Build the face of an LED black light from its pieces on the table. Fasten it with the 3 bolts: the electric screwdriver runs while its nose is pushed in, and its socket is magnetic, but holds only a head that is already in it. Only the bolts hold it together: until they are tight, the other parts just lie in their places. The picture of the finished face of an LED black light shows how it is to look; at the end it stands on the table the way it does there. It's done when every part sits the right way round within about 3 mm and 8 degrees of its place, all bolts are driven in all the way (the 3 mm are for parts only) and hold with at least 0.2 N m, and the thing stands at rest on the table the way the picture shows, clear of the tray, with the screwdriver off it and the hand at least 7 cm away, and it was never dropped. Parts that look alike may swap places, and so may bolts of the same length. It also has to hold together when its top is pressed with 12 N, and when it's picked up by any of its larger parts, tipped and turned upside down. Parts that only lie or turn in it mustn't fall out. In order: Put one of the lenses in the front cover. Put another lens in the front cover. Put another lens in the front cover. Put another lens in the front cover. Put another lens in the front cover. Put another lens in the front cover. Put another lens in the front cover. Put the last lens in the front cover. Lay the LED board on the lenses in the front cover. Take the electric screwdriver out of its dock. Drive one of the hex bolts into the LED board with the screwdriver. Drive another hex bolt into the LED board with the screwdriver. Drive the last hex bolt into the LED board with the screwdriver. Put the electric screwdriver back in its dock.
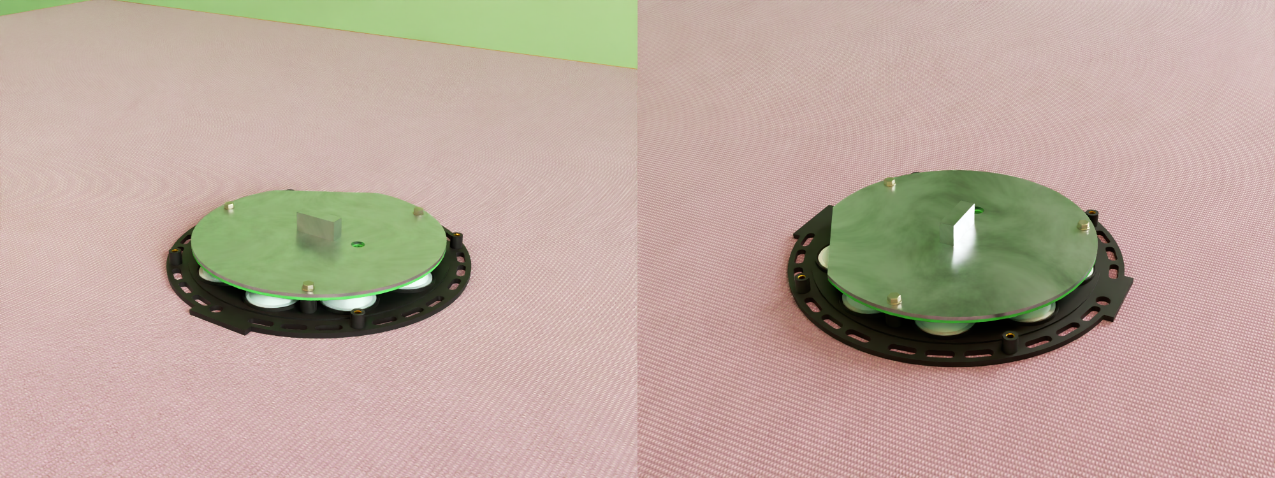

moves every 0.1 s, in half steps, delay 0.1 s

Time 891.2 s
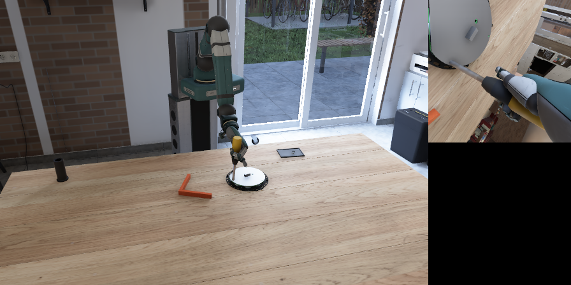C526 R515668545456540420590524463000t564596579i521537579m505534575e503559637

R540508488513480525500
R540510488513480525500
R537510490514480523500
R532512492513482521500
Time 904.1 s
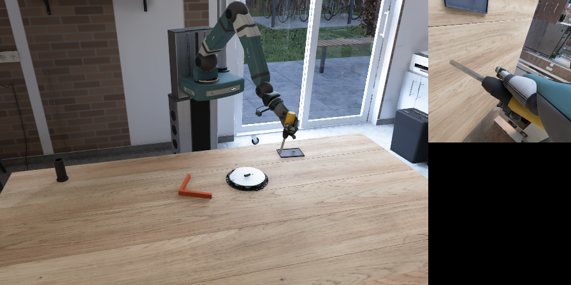C526 R578655581496542409595528509000t565596579i521537579m505534575e524547660

R556500582501488487500
R554502583502488486500
R550506586504486486500
R546512587503486488500
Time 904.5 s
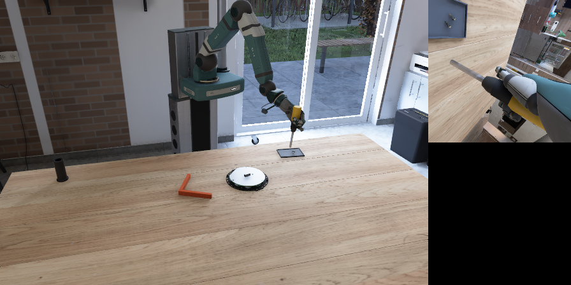C526 R590656598509542410597519518000t565596579i521537579m505534575e529546666

R534532569502488490500
R524554547503492493500
R513556525
R506542511
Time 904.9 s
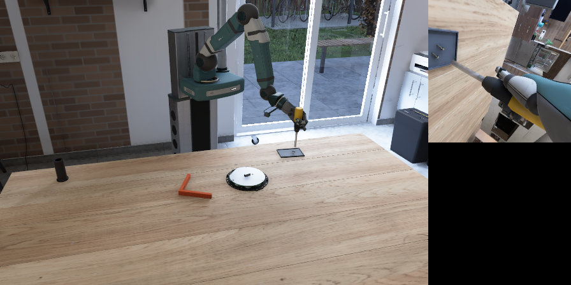C526 R595664608516543411596513523000t565596579i521537579m505534575e535550666

R500522504
hold
R501500503
hold
hold
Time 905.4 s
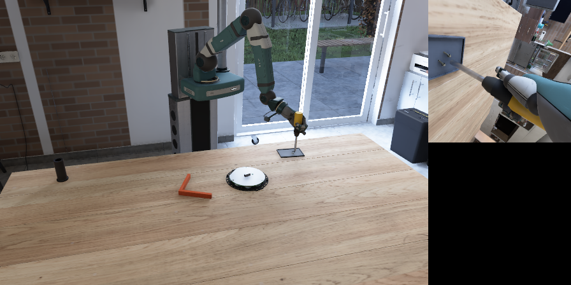C526 R595669609516543411596513524000t565596579i521537579m505534575e539555664

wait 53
R497506501
R496514500
R494514498
R495506496500502500500
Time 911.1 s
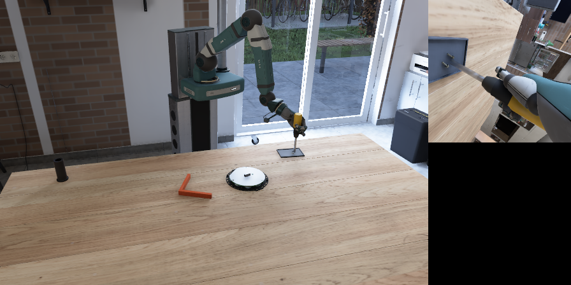C526 R595671609516542411596513523000t565596579i521537579m505534575e540557663

R496500494
R496498494
R495498496
R495498496502502501500
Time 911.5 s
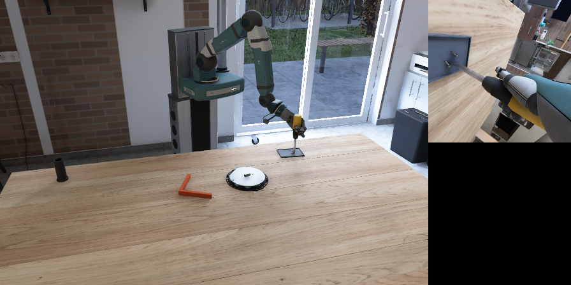C526 R594671607515542411597513522000t565596579i521537579m505534575e540557662

R493496495
R493496495501502498500
R493498495
R495500496500502500500
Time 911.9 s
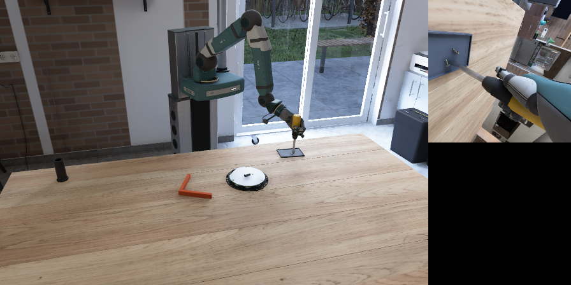C526 R592671606514542410597513521000t565596579i521537579m505534575e539557661

R494500498
R493498497
R496494498
R499488502
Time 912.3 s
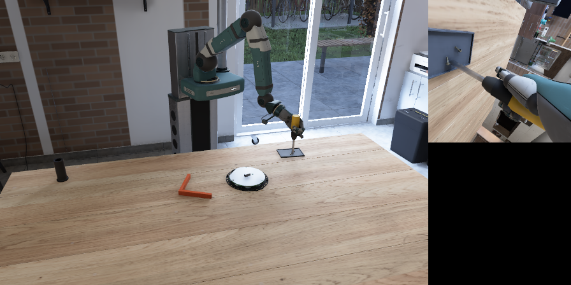C526 R591670605513542410597513520000t565596579i521537579m505534575e538556661

R498484504502500501500
R493482501
R489484500502502501500
R489484500
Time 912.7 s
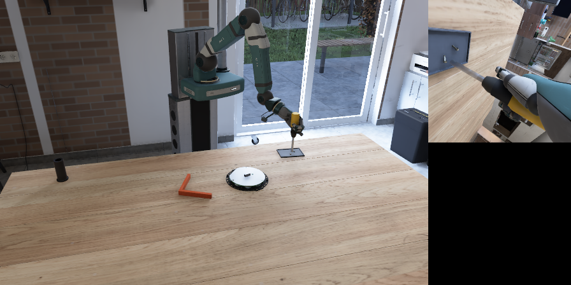C526 R590667606513542410597513520000t565596579i521537579m505534575e536553662

R492490499
hold
R500498500501500498500
hold
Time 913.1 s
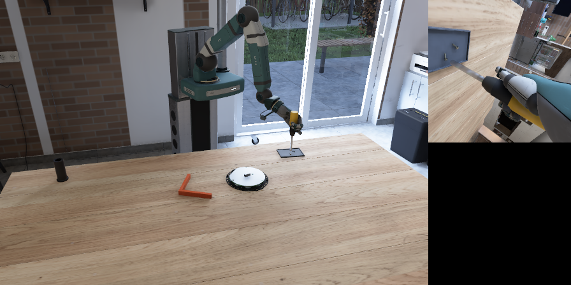C526 R589666605512542410597513519000t565596579i521537579m505534575e535552663

hold
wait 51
R500494500
R500478500502500501500
R502468496506502502500
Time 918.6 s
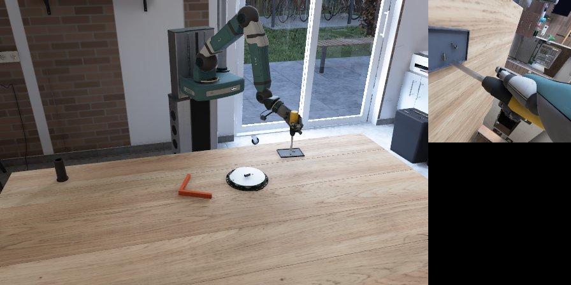C526 R589665605512542410597513519000t565596579i521537579m505534575e534551664

R505480483517506507500
R510500472526510511500
R510514467529512514500
R507518468531512515500
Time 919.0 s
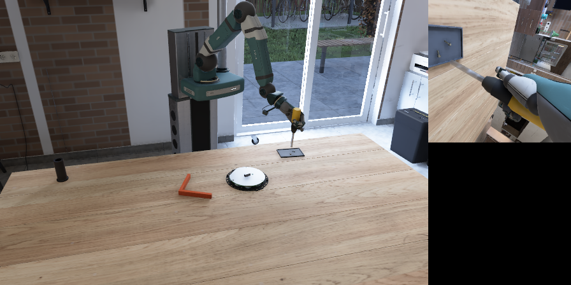C526 R590663601505554416597516516000t565596579i521537579m505534575e531548664

R506518470531514515500
R508518471531514513500
R507520473531514513500
R505524474531516515500
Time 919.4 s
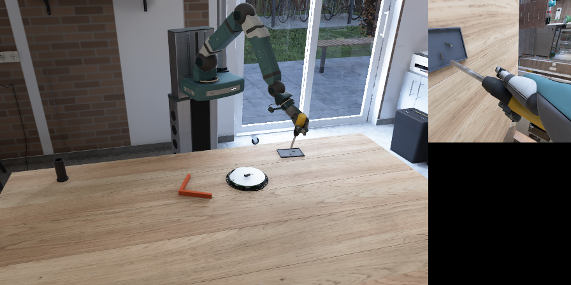C526 R590668595492569428597523511000t565596579i521537579m505534575e532550662

R504526476531516515500
R504526476529516514500
R500526478529516514500
R495526481528518516500
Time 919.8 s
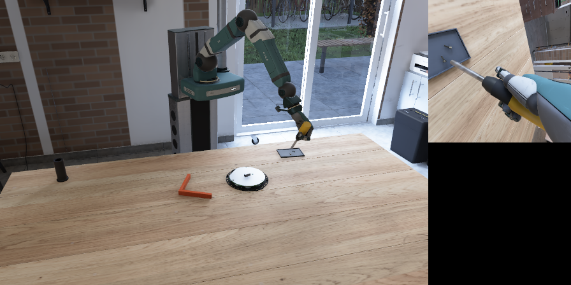C526 R590675589474582449594533505000t565596579i521537579m505534575e535559655

R493526482528518516500
R494528484526518515500
R494528484526518515500
R492528484525518517500
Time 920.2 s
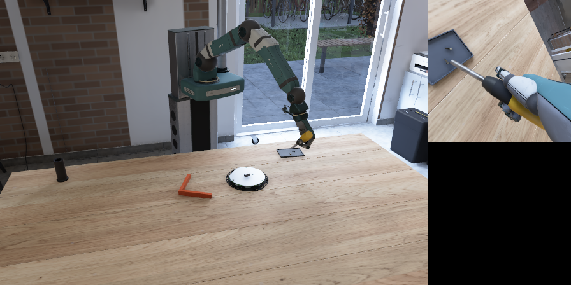C526 R588680586460586468590543501000t564596579i521537579m505534575e537566650

R490528487525518517500
R489528491523518516500
R488528493520516515500
R488528493516514513500
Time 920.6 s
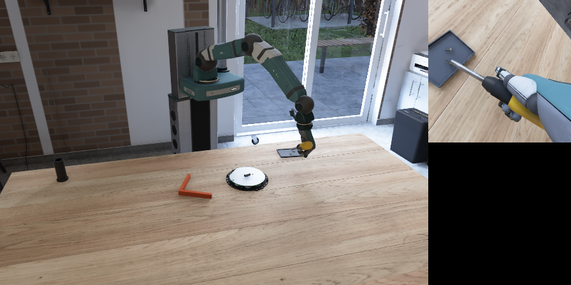C526 R585687584444583493583556498000t564596579i521537579m505534575e541584642

R493528497511508509500
R496526498505504504500
R500516500
hold
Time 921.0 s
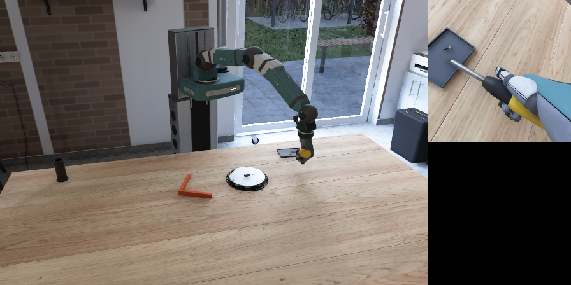C526 R583693584440580502580560497000t564596579i521537579m505534575e541593640

hold
hold
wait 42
R502500501
R509506504
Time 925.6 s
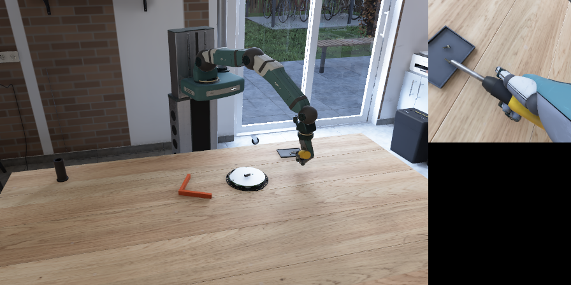C526 R583694584440580502580560497000t564596579i521537579m505534575e541593640

R514510508
R508510512
R500506515
R496502509
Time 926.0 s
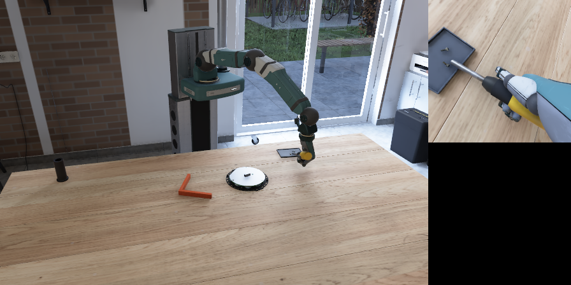C526 R585696586440580502580560497000t564596579i521537579m505534575e543594641

hold
R501500498
R498498499
R496494500
